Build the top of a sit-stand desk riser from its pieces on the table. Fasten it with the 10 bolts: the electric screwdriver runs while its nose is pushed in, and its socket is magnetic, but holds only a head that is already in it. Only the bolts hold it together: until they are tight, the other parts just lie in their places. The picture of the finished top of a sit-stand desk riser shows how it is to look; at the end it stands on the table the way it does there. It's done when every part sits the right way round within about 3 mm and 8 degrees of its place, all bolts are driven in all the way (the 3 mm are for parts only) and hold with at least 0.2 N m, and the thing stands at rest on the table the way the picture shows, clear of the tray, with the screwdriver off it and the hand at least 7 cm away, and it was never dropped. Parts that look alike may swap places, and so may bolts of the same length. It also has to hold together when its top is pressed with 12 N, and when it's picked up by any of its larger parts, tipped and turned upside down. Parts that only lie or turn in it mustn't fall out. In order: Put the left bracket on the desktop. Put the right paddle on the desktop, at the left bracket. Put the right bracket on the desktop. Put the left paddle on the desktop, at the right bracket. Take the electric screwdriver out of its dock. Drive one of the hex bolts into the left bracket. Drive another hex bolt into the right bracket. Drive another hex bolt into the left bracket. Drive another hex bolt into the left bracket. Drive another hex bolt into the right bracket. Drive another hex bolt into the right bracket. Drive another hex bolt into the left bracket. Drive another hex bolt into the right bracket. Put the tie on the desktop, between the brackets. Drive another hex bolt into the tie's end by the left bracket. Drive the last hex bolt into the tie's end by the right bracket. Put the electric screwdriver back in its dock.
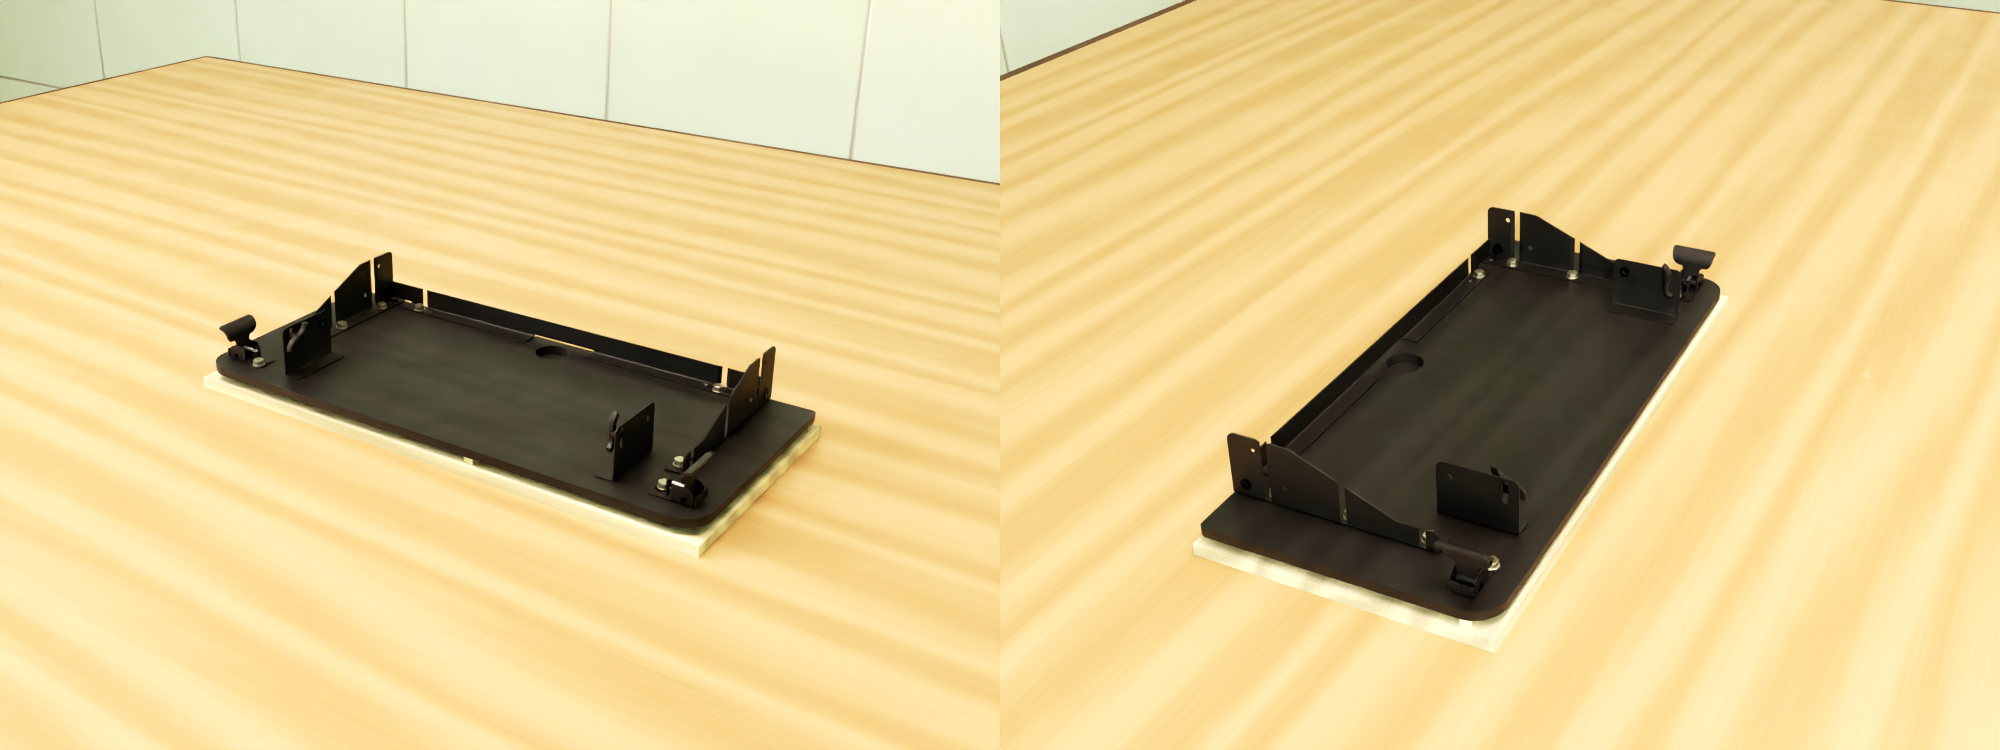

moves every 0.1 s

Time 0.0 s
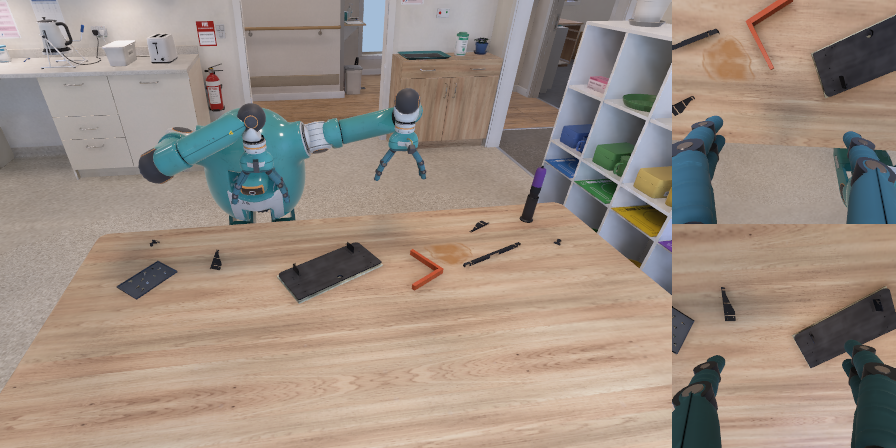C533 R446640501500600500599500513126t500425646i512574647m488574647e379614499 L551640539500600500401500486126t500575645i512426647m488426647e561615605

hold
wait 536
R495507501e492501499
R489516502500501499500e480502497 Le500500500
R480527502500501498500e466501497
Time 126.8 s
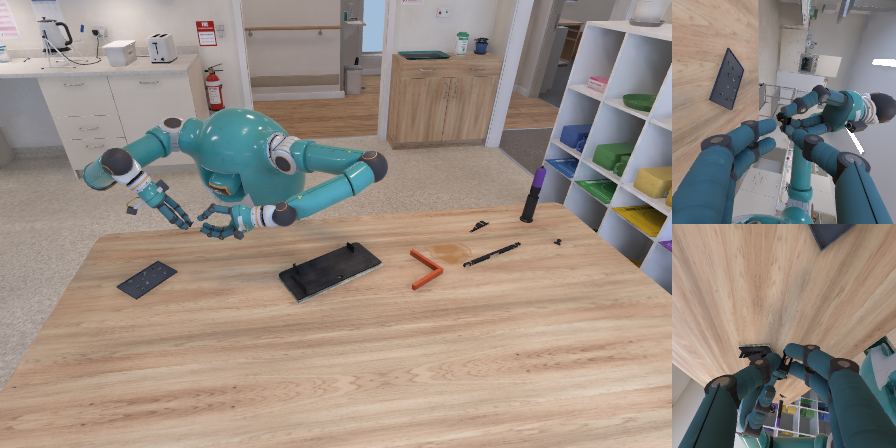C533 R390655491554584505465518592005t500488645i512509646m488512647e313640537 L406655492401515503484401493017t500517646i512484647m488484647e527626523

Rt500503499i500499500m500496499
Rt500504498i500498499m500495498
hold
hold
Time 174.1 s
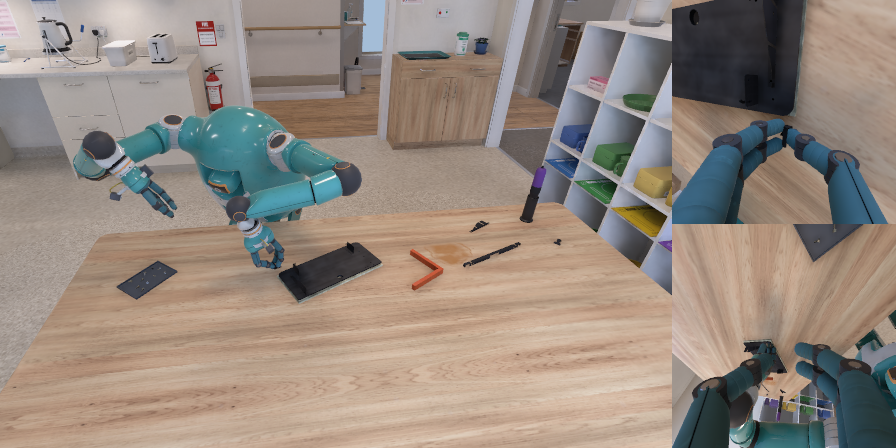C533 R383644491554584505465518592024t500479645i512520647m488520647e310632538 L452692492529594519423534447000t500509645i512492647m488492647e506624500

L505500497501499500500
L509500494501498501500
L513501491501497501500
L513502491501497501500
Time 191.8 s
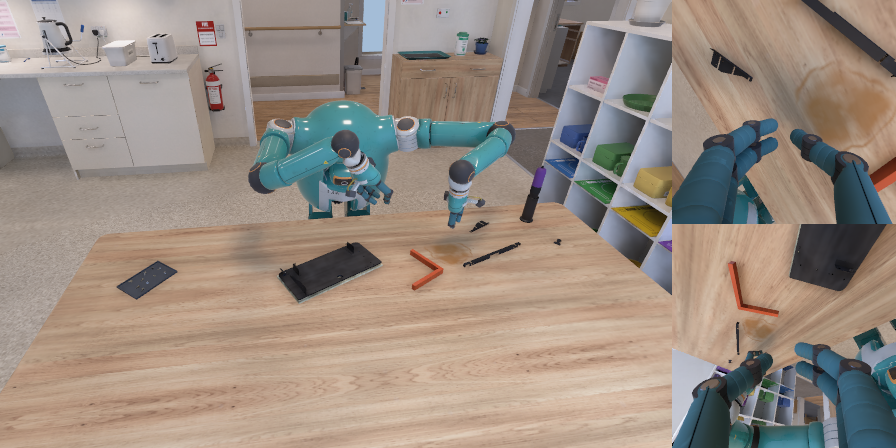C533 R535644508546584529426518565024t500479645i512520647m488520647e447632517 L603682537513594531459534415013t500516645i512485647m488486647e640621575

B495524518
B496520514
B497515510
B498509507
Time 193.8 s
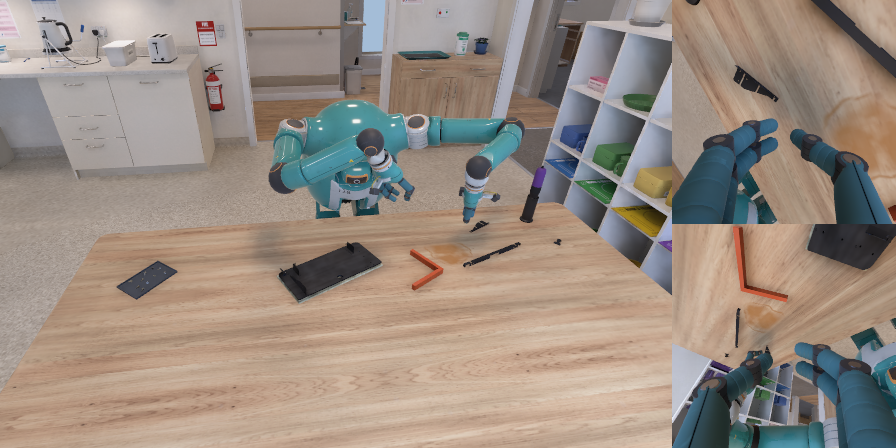C533 R548644512545584531424518562024t500479645i512520647m488520647e462632517 L614682544512594532463534414013t500516646i512485647m488486647e651621585

Lt500523506i500477505m500476505
Lt500540505i500459504m500458504
Lt500548499i500454499m500453499
Lt500541494i500460495m500460495
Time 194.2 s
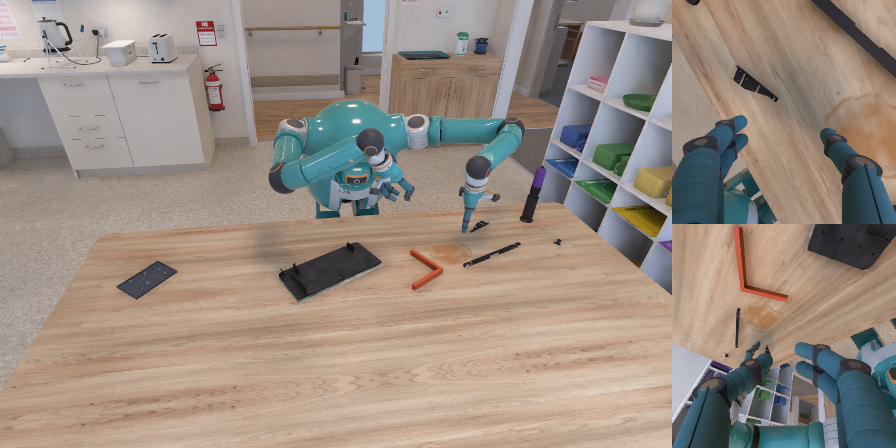C533 R548644512545584531424518562024t500479645i512520647m488520647e462632517 L614682544512594532463534414097t500558651i512444651m488444651e651621585

Lt500524494
Lt500512496
hold
Lt500502499
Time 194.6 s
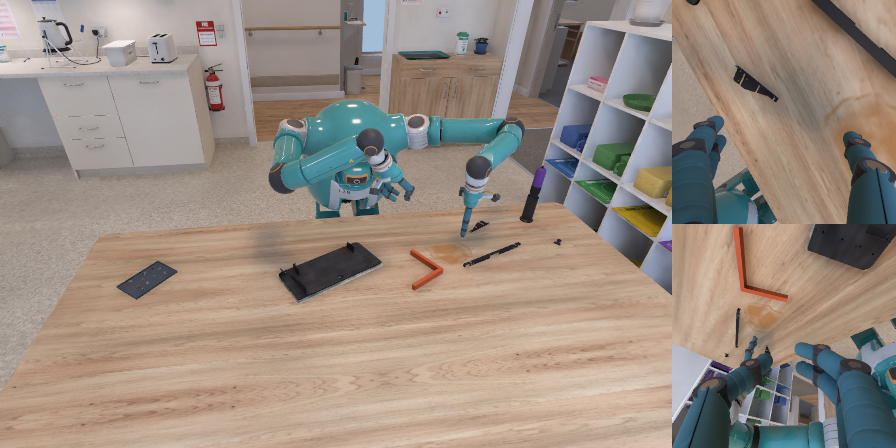C533 R548644512545584531424518562024t500479645i512520647m488520647e462632517 L614682544512594532463534414126t500576646i512427647m488427647e651621585

Lt500499500
Lt500499500
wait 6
L502499502500503501500t500495500i500505500m500504500
L505496504500510504500
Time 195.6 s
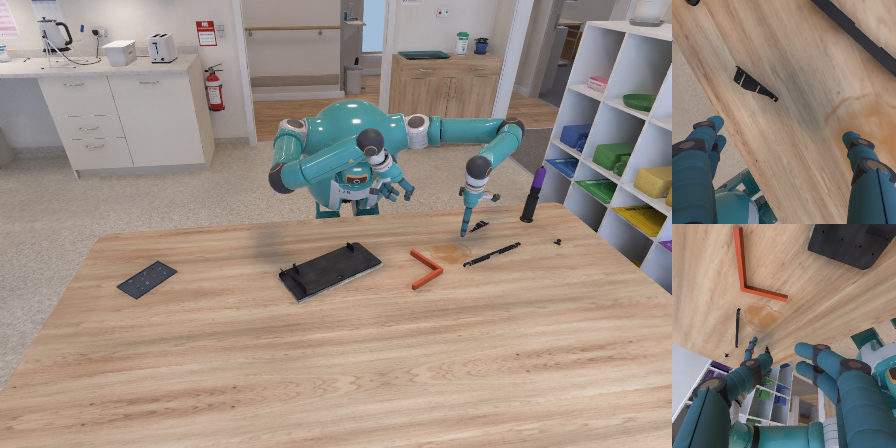C533 R548644512545584531424518562024t500479645i512520647m488520647e462632517 L614682544512594532461534414126t500574646i512427647m488427647e652620586

L508496507499519507500t500488500i500511500m500511500
L511499510498527510500t500489499i500510499m500510499
L512502510498532511500i500510499m500510499
L511503510498534511500t500494499i500510499m500510499
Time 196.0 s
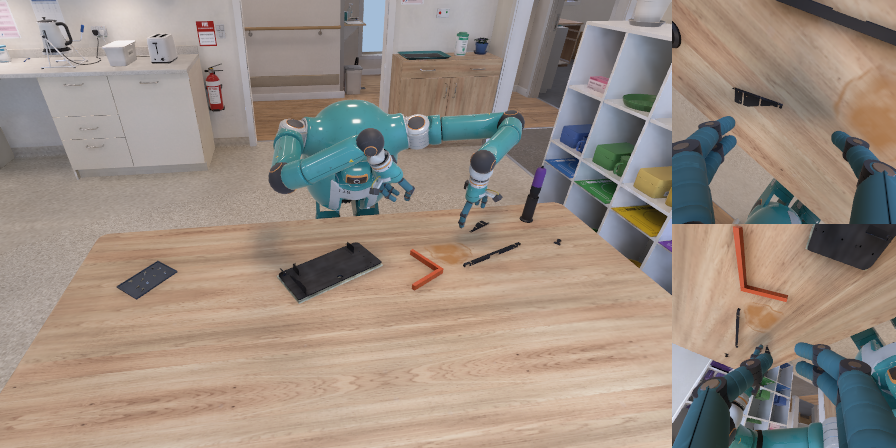C533 R548644512545584531424518562024t500479645i512520647m488520647e462632517 L619681548510596526429525434103t500561645i512440647m488440647e654617595

L510504509498535511500t500495500i500511500m500511500
L510504508498535510500t500494500i500512500m500512500
L509504508497535509500t500493500i500512497m500512497
L509504508497535509500t500492500i500512492m500512493
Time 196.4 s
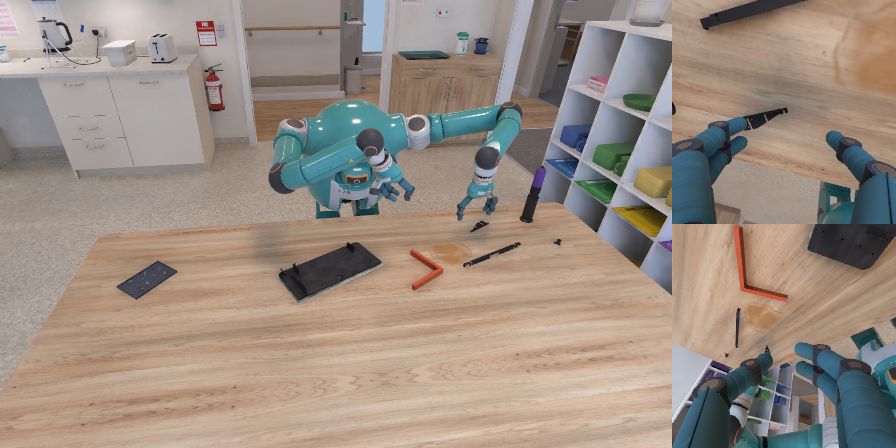C533 R548644512545584531424518562024t500479645i512520647m488520647e462632517 L623683551507598518403511479084t500554645i512454646m488453646e655612605

L508505508497536508500t500492500i500513487m500513487
L508505507496536507500t500492498i500512487m500512487
L509506508496536506500t500491495i500511491m500511491
L509507508496536505500t500491492i500510496m500510496
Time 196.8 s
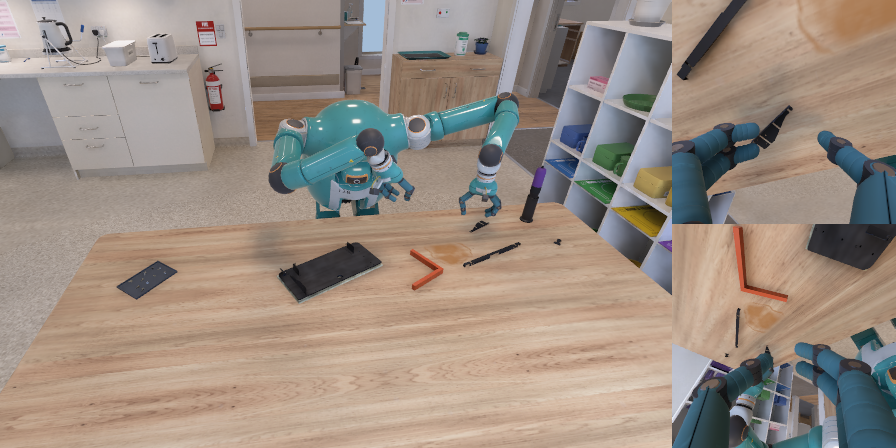C533 R548644512545584531424518562024t500479645i512520647m488520647e462632517 L626685554504599509405501532058t500544643i512470632m488469632e653606614

L509510508496536505500t500489488i500509499m500510499
L508512507495536504500t500489488i500513499m500513499e496493518
L507514506495531503500t500491492i500512500m500512499
L504517503497523502500t500493497i500505500m500506500
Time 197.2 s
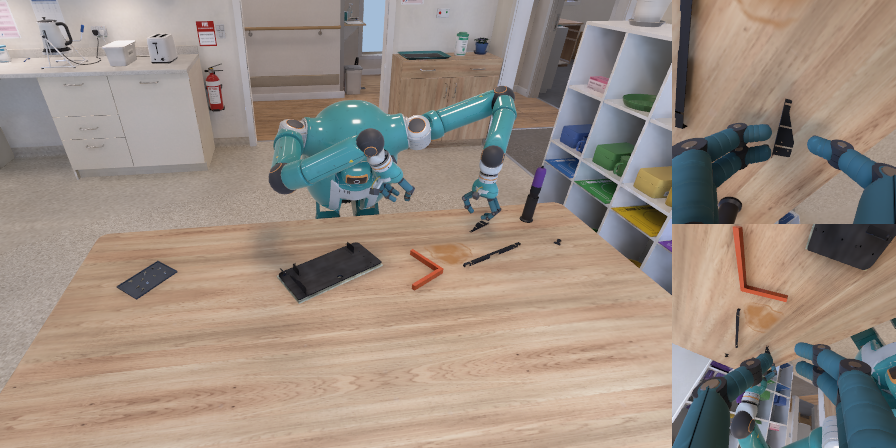C533 R548644512545584531424518562024t500479645i512520647m488520647e462632517 L630690557501600501433500574031t500531630i512482631m488482631e652603622

L502518502498513501500t500494500i500504500m500504500
L501515501499505500500t500495500m500502500
L500510500500501500500t500492500
Lt500493500
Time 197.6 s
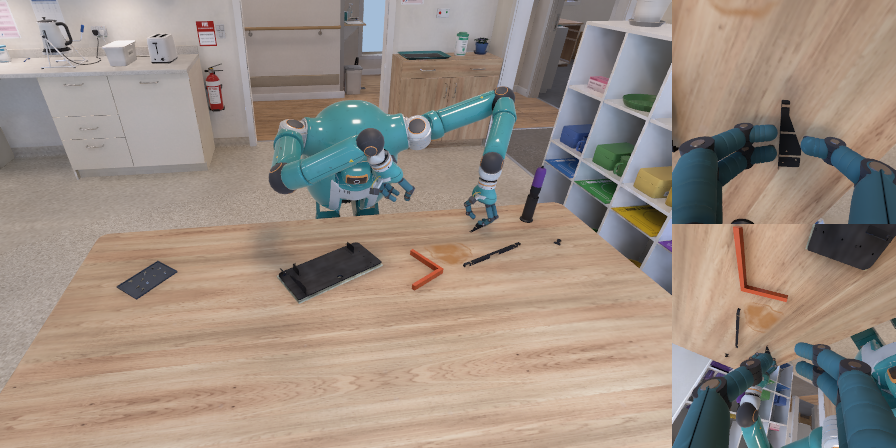C533 R548644512545584531424518562024t500479645i512520647m488520647e462632517 L630697558500600500442500582021t500524630i512486631m488486631e652604620

Lt500493500
Lt500494500
Lt500499499
L500500500t500497497i500504498m500504498
